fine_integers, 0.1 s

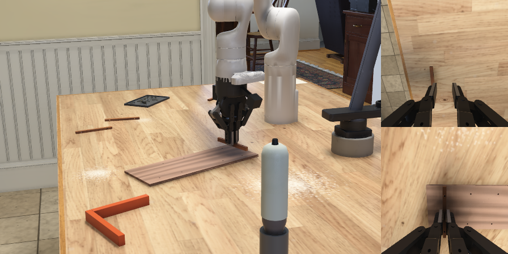R 289 -63 52, 0 0 -100, 92 39 0, 5. L 216 733 100, 0 0 -100, -7 -100 0, 30. Camera 678 1230 450, -21 -94 -27, -97 22 -3
28940,-6254,5243,-17315,-26210,-4,529,21630,73315,10031,31394,-1113,4,3013

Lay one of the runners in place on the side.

28942,-6255,5246,-17313,-26208,5,0,21120,75592,7331,31411,-428,4,2957
